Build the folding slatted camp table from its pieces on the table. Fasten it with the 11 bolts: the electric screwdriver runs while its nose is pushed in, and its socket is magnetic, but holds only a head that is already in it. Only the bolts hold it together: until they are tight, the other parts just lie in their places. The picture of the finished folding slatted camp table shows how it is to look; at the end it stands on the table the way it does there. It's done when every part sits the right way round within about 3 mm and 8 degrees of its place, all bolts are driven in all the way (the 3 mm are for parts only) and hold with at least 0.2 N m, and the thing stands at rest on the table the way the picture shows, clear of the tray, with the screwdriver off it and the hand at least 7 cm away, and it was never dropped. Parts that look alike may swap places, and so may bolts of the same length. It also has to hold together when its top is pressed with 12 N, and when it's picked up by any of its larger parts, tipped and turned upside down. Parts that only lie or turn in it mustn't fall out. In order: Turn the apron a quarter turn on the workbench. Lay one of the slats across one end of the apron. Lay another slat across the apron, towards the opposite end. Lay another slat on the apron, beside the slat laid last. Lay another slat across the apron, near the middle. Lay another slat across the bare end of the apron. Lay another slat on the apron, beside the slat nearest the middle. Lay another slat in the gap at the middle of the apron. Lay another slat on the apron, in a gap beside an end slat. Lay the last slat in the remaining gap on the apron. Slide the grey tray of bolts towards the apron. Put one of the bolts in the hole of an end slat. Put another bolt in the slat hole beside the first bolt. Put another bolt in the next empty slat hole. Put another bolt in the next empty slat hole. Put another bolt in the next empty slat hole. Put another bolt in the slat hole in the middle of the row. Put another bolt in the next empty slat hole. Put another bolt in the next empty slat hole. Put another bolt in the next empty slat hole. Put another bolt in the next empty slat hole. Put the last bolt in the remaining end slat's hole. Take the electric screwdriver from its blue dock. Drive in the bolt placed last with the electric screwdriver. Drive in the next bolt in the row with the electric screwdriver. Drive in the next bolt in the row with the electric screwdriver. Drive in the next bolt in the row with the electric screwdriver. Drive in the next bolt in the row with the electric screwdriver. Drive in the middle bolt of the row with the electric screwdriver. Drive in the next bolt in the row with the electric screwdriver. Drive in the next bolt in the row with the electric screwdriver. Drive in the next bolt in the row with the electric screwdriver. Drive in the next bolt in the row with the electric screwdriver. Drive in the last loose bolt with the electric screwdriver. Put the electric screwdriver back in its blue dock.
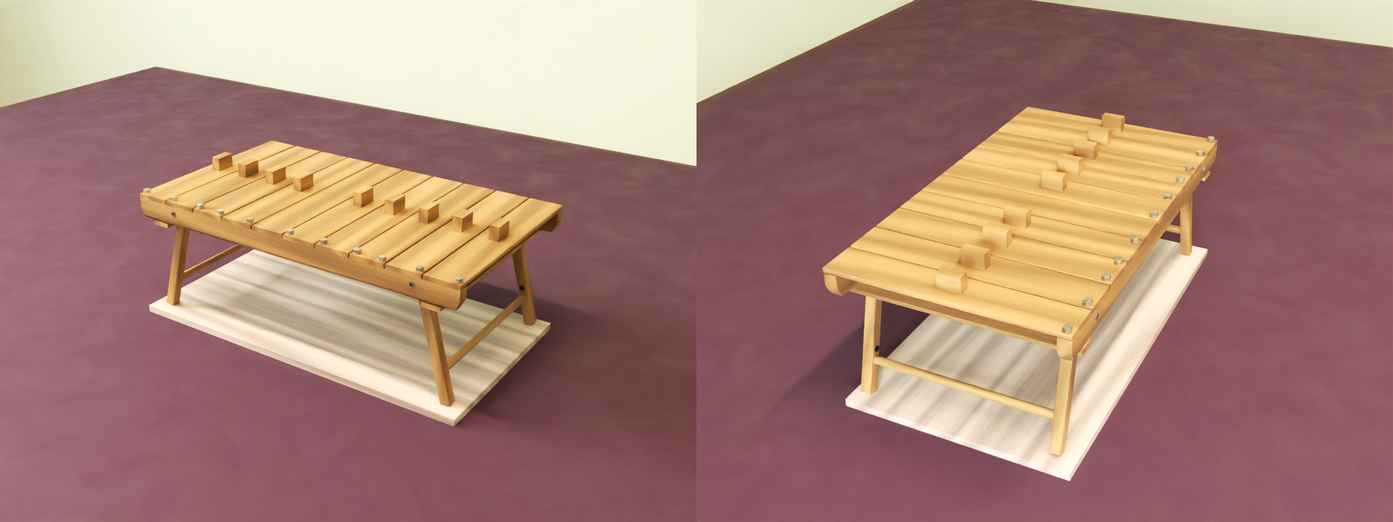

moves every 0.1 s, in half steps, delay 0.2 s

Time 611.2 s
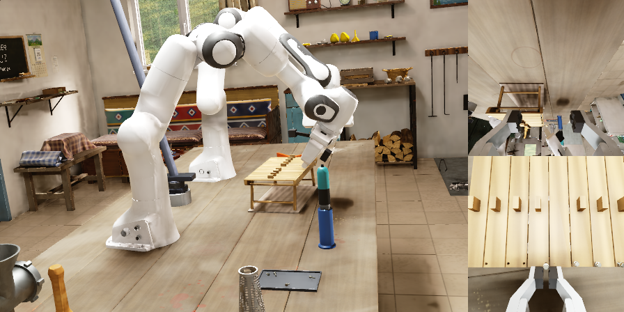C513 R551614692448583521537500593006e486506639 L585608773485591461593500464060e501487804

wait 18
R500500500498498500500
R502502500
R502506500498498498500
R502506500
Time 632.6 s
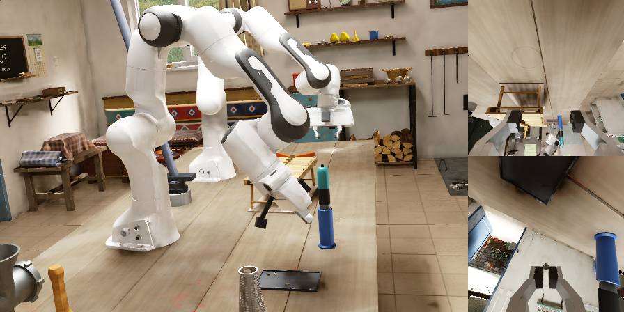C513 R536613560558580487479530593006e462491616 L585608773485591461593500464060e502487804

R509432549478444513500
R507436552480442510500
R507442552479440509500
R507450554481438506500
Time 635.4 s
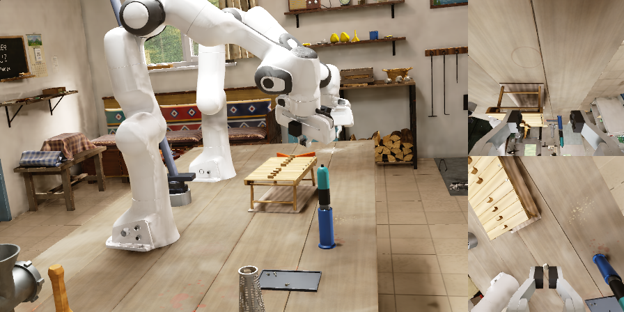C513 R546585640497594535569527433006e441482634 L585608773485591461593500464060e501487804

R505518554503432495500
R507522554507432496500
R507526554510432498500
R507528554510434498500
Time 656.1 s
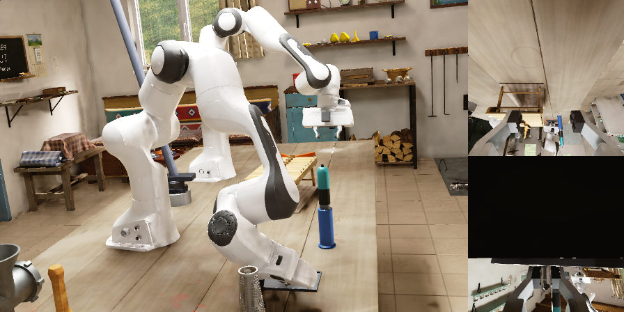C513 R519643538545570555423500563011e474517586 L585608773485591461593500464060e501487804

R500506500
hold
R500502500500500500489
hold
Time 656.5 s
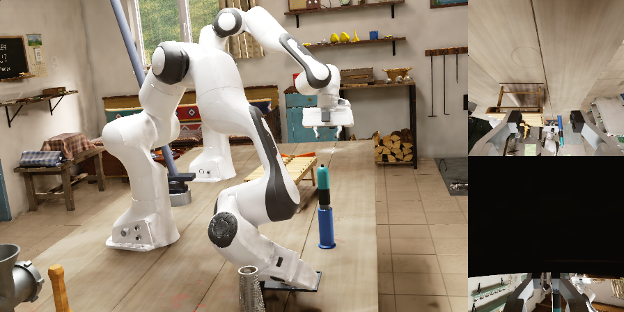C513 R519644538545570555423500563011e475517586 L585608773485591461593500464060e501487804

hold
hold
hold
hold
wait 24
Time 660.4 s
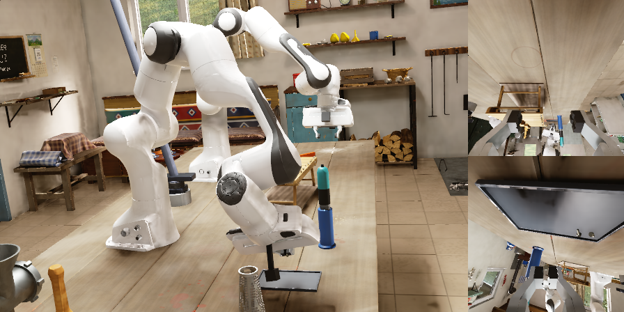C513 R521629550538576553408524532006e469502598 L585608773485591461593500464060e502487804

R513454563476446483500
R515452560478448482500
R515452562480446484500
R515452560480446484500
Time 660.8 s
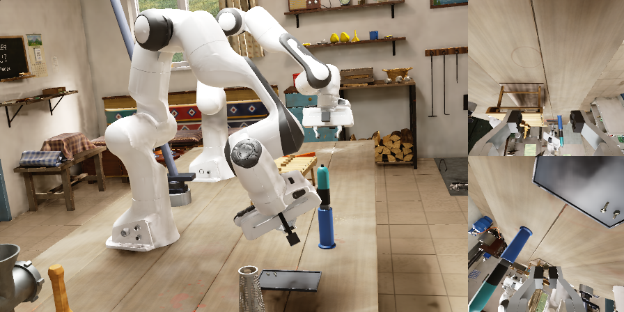C513 R524619563529581550409540490006e462493608 L585608773485591461593500464060e502487804

R515452560482444483500
R513454563484444483500
R513452563484444483500
R513454563486444485500
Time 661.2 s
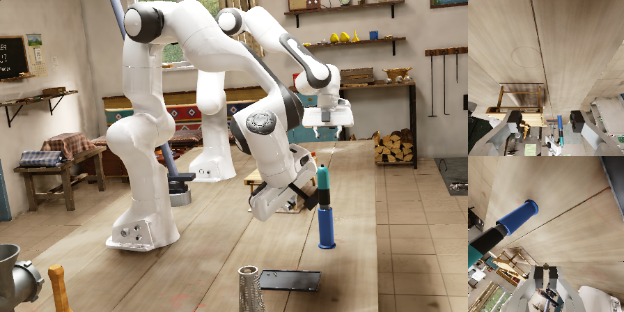C513 R527609576520585548427546449006e453487617 L585608773485591461593500464060e502487804

R515454560486442485500
R515458560489442486500
R515460562491442486500
R513464563493440485500
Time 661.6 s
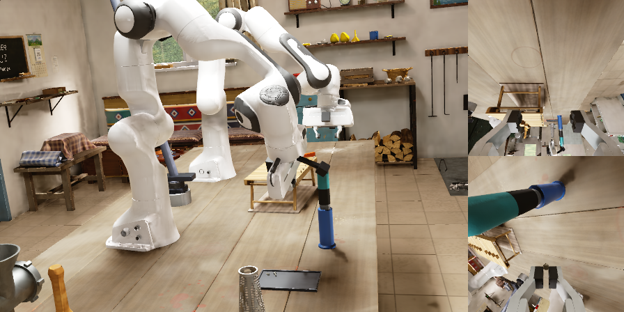C513 R530599589511589545461545420006e445484624 L585608773485591461593500464060e502487804

R514468565493438485500
R516476564495438487500
R516484566497438488500
R514490565497436488500
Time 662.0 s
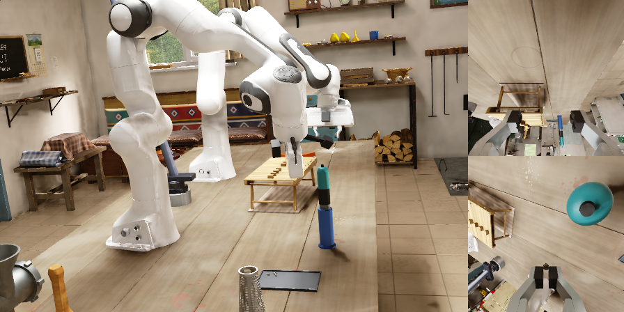C513 R533591602502591542505541409006e440483628 L585608773485591461593500464060e501487804

R512498567499436488500
R514504566502438489500
R514510565504438489500
R514516565504438489500
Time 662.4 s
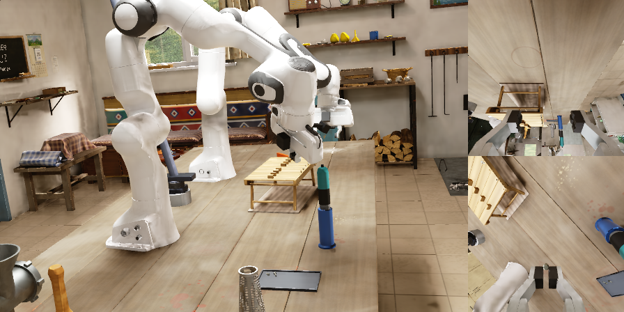C513 R536589616491592538550537422006e441482630 L585608773485591461593500464060e501487804

R514520566506438490500
R516524566509438492500
R516524564510438492500
R515524562510438492500
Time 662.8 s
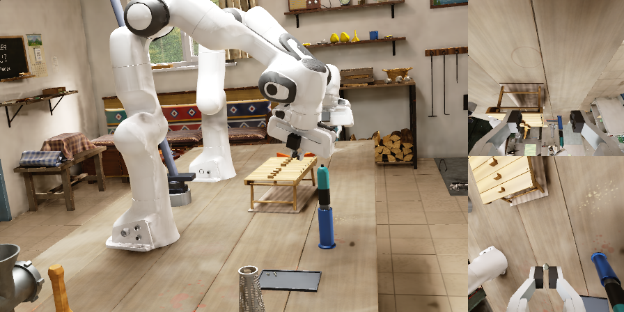C513 R538591628483592535579534449006e447483632 L585608773485591461593500464060e501487804

R516524564512438491500
R516526564515438493500
R514526565515440495500
R514524565517440494500
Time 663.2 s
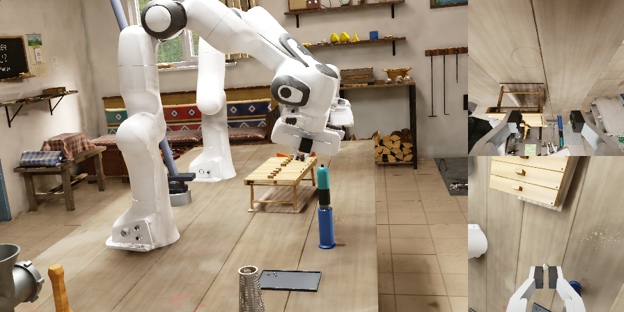C513 R542597644471591531595530500006e455486633 L585608773485591461593500464060e501487804

R514524565519440494500
R514524565522440495500
R512524563522440497500
R513524563524442497500
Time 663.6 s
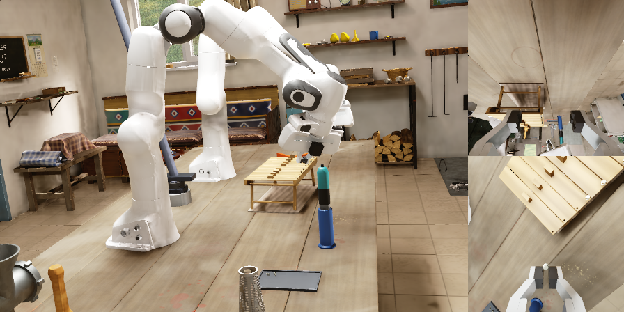C513 R545602657462588527586523546006e465490635 L585608773485591461593500464060e501487804

R513524563524444499500
R511524559524448499500
R501526551520458500500
R494528540514472499500
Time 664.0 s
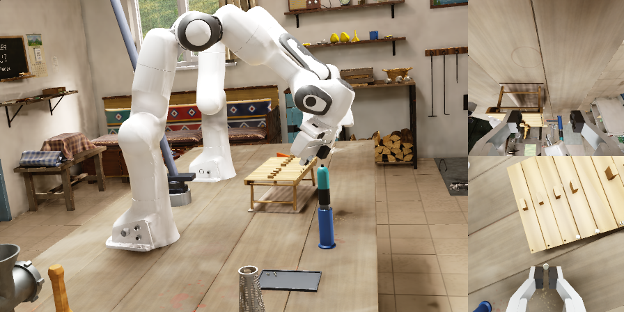C513 R548607670452585523558511581006e475496637 L585608773485591461593500464060e501487804

R489528523508486498500
R488522511
hold
R498504500
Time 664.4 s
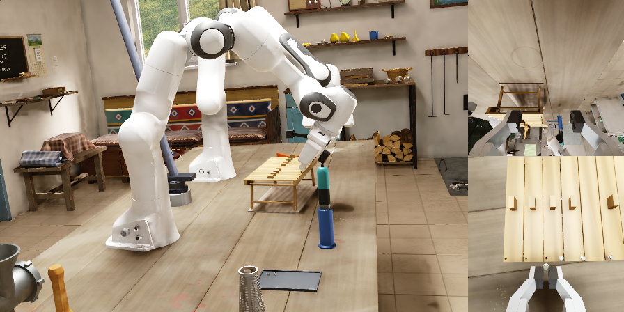C513 R547613679447583520537501593006e480500639 L585608773485591461593500464060e501487804

R500500500500500500500
hold
R500500500500498500500
hold
hold
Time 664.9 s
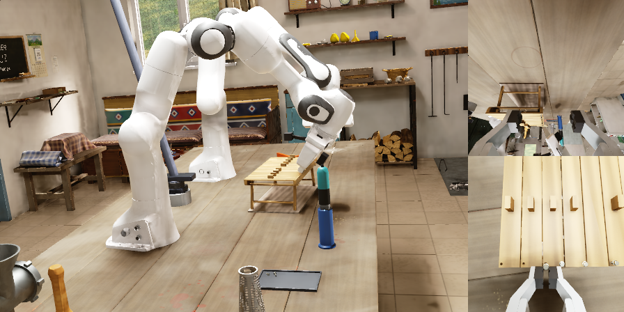C513 R546614680448583521537500593006e480501639 L585608773485591461593500464060e501487804

hold
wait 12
R500500500500500502500
R502502500501500504500
R502504500
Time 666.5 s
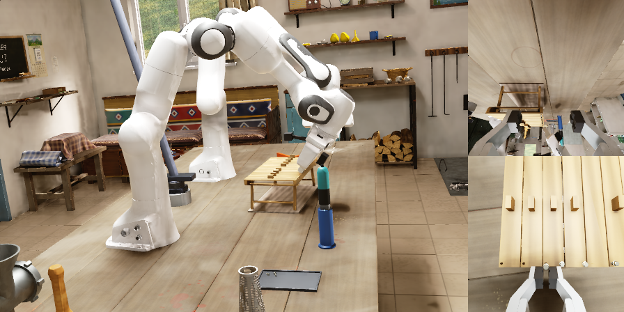C513 R546614680448583520537500593006e481501639 L585608773485591461593500464060e501487804

R502506500
R502504500
R500506500
R500506500
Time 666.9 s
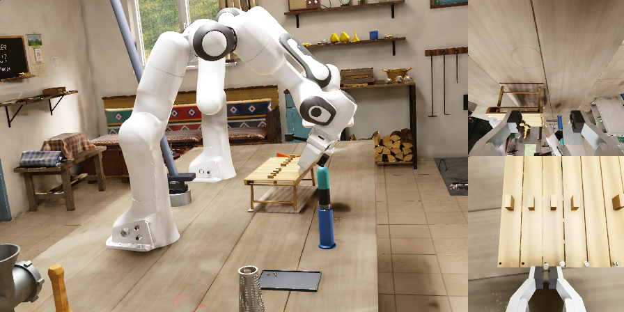C513 R547615679446582521537500593006e482502639 L585608773485591461593500464060e501487804

R500506500
R500506500
R500506500
R500506500
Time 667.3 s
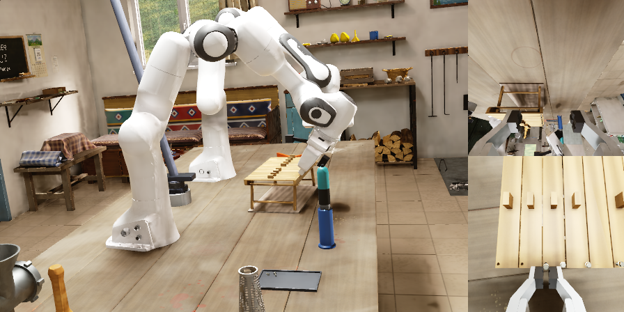C513 R547616679446582521537500593006e482502639 L585608773485591461593500464060e501487804

hold
hold
hold
hold
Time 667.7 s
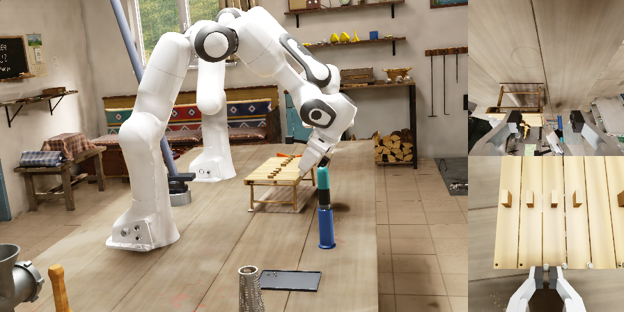C513 R547617679446582521537500593006e483503639 L585608773485591461593500464060e501487804

hold
hold
hold
hold
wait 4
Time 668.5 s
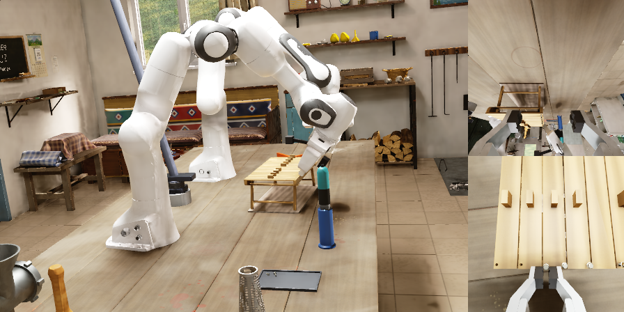C513 R547617679446582521537500593006e483502639 L585608773485591461593500464060e501487804

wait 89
R500500500500500500515
R500500500500500500505
hold
hold
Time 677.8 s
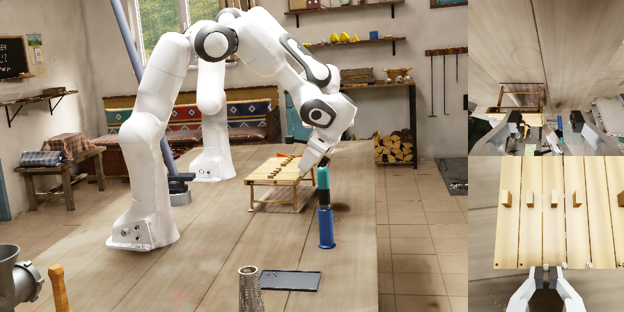C513 R547617679446582521537500593006e483502639 L585608773485591461593500464060e501487804

hold
hold
R502496498
R505486497498502500500
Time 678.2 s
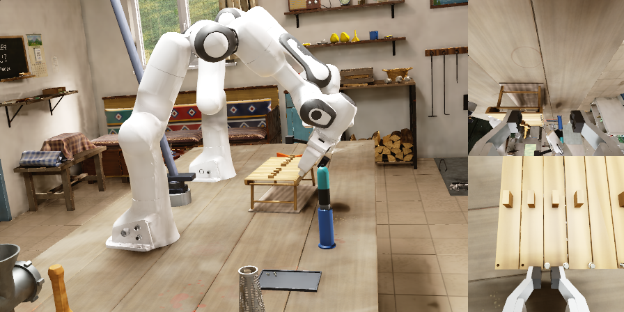C513 R547617679446582521537500593011e483502639 L585608773485591461593500464060e501487804

R509476492496506501511
R508472482490514500500
R503476469484528499500
R493484459475544499500
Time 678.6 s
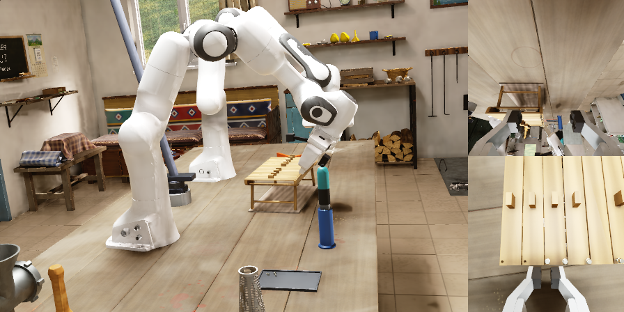C513 R547615679447582521538502592017e482502639 L585608773485591461593500464060e501487804

R486492452469554498500
R485494448467560499500
R485492448467562497500
R484494446469564498500
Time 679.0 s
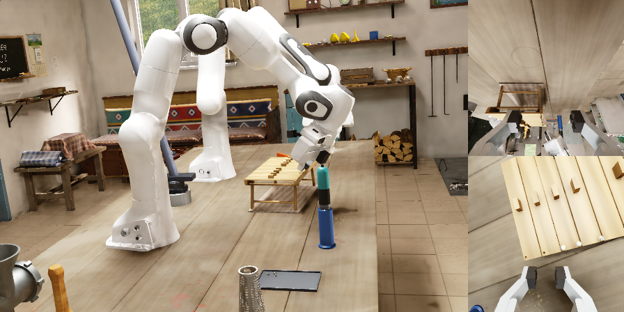C513 R547611672452585521559514580022e475497638 L585608773485591461593500464060e501487804

R482494447471564498500
R482496445473564498500
R483494448475564497500
R485494448479566496500
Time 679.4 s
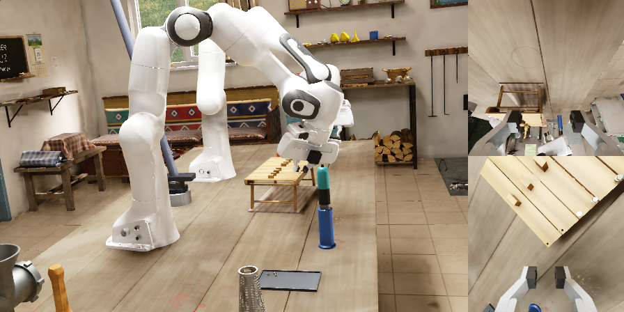C513 R543610659464591520590528533022e466491637 L585608773485591461593500464060e502487804

R484494446481568496500
R482494445481568498500
R482494447483566497500
R484494446485568497500
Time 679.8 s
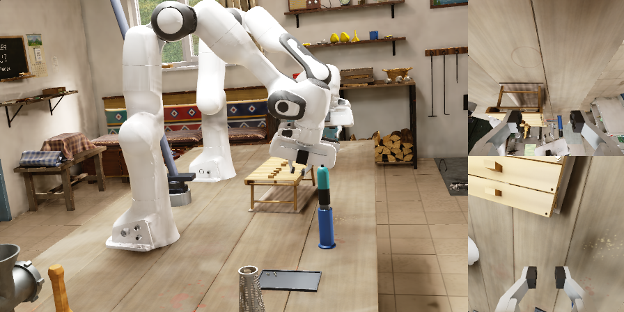C513 R540609648476595520594527481022e457487636 L585608773485591461593500464060e502487804

R484494446487568497500
R484496446491568496500
R484494446493570495500
R482496447495570497500
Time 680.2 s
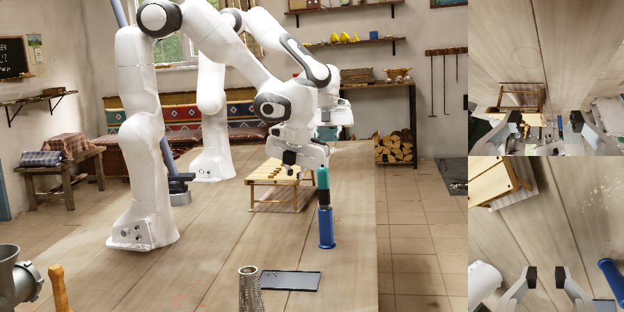C513 R536608637488598518573521435022e450484634 L585608773485591461593500464060e502487804

R482498447497570497500
R482504447499570496500
R484504446501570496500
R482508447503570495500
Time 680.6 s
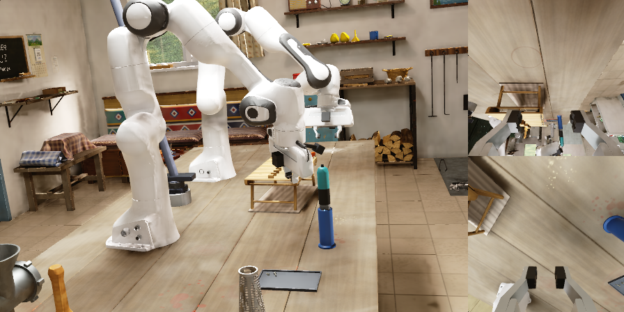C513 R533607625500598518530517406022e443483633 L585608773485591461593500464060e502487804

R482508447505568495500
R483512448507568494500
R485514448509568496500
R482518447511568496500
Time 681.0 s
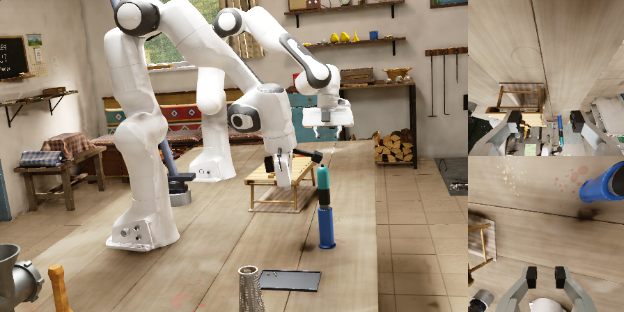C513 R529608614513598517480519404022e440482631 L585608773485591461593500464060e501487804

R484520446513568495500
R482524447515568495500
R483526448517566494500
R483526448517566494500
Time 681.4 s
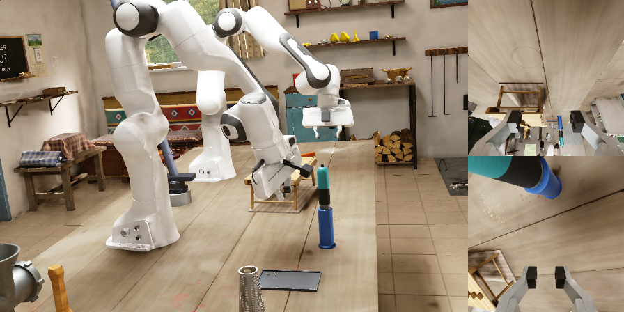C513 R526611604523596516441527424022e441483630 L585608773485591461593500464060e501487804

R484526446520566496500
R484526446523564495500
R484526446525564493500
R484524446527564492500
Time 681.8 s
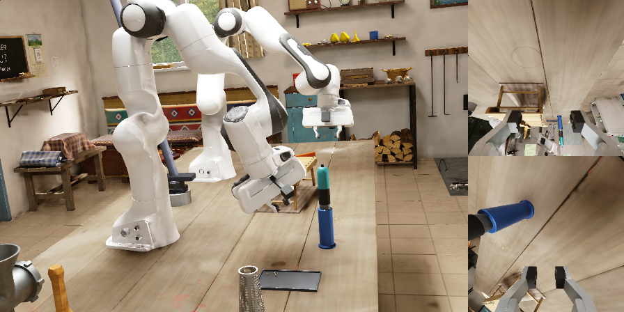C513 R522617591536592514412538471022e448484627 L585608773485591461593500464060e501487804

R483524448529562494500
R483524448531562493500
R482524447533560493500
R482524447535558492500
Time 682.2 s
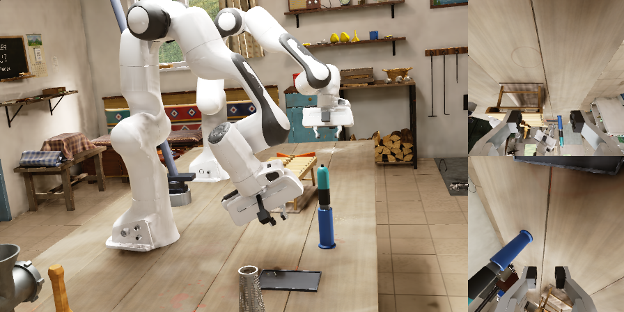C513 R519622580547587513413544522022e454487622 L585608773485591461593500464060e501487804

R482524447537558490500
R483524448539558490500e526518470
R480524447539556492500
R480524447541554491500
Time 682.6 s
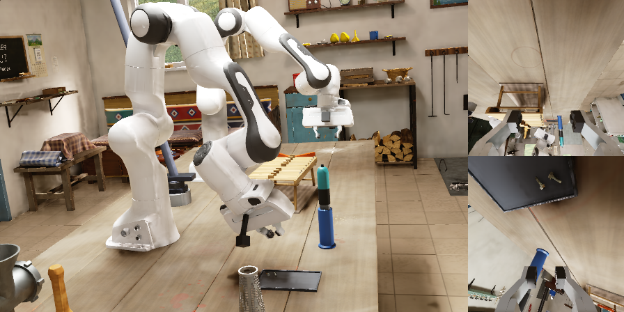C513 R516627570556582512431538562022e459490615 L585608773485591461593500464060e501487804

R481524449541552491500
R484520454537544492500
R490518465529532492500
R494520481517518494500
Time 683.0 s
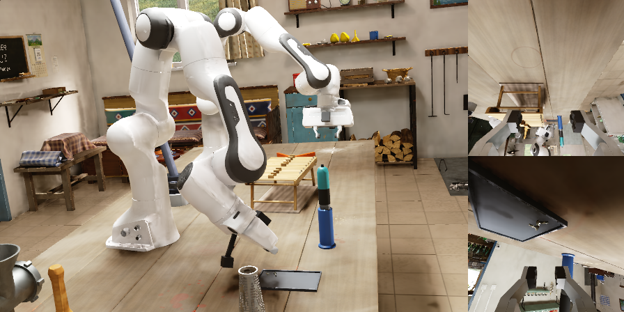C513 R512633558566574510471514595022e464494608 L585608773485591461593500464060e501487804

R496522493508508498500
hold
hold
hold
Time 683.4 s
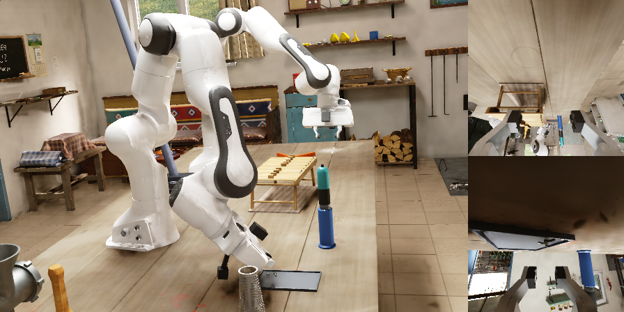C513 R510637553570570510487499599022e467498603 L585608773485591461593500464060e501487804

hold
hold
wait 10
R502502500500500500496
R508506498
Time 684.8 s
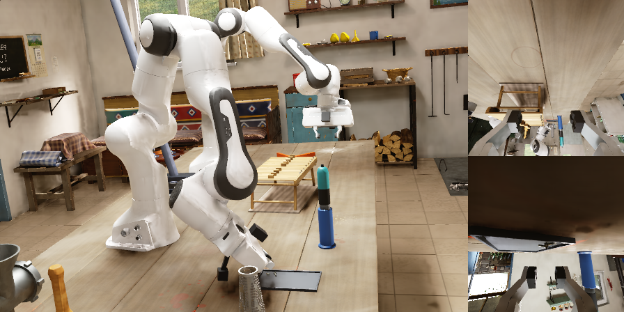C513 R510637553570571510487500599022e467499603 L585608773485591461593500464060e501487804

R514512499
R518520498
R516522499
R508520498
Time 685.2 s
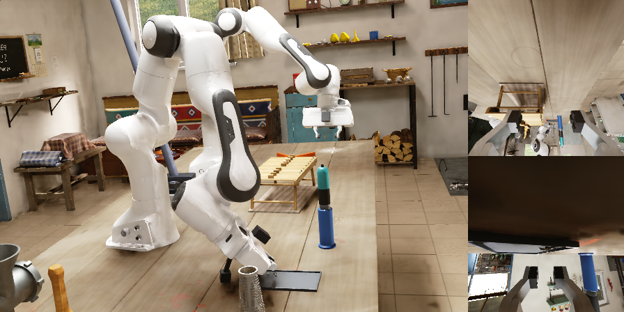C513 R512639553570571510487499599018e468500602 L585608773485591461593500464060e501487804

R502512500
R498508500
R500504500
R500504500
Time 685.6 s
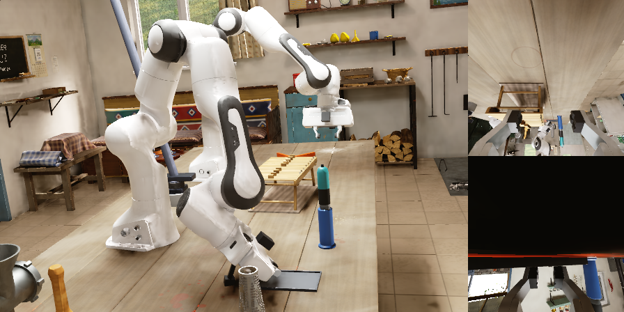C513 R514643553570571510487499599018e471503600 L585608773485591461593500464060e501487804

R500504500
R500506500
hold
hold
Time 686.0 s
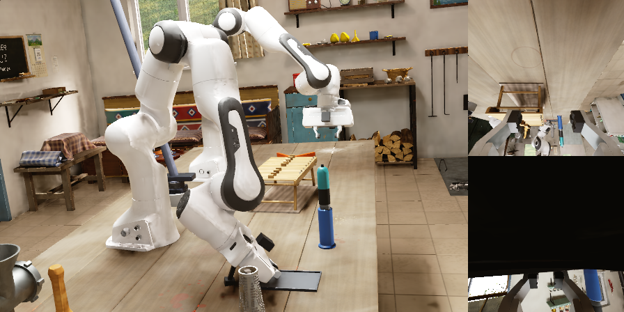C513 R514644553570571510487500599018e472504600 L585608773485591461593500464060e501487804

R500504500500500500482
hold
hold
hold
hold
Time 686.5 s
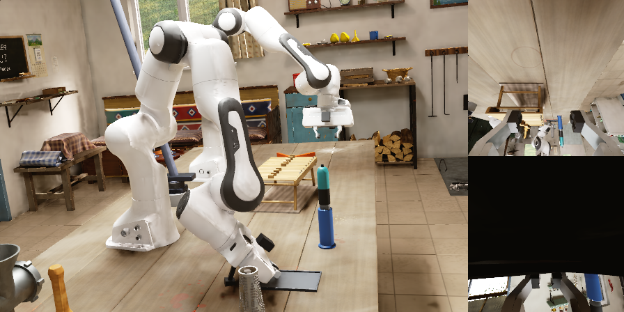C513 R514644552570570509487500599014e472504600 L585608773485591461593500464060e501487804

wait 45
R500498502
R500488502
R500480502498498502500
R500480500491490506500
R500486500485478514500
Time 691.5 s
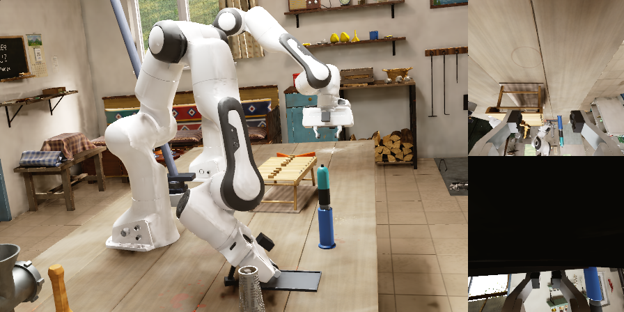C513 R514643553570570510487500599013e472503600 L585608773485591461593500464060e501487804

R502494498478462521500
R502500498473452526500
R500504498471444529500
R500502500474438530500
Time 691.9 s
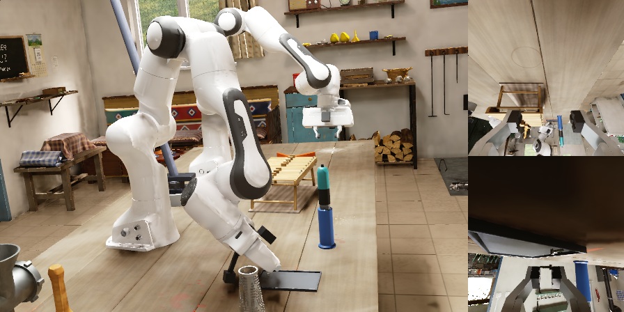C513 R514640553562577513471508595013e471501604 L585608773485591461593500464060e501487804

R500502500478434529500
R500502500484432528500
R500502498487432525500
R500500498493432524500
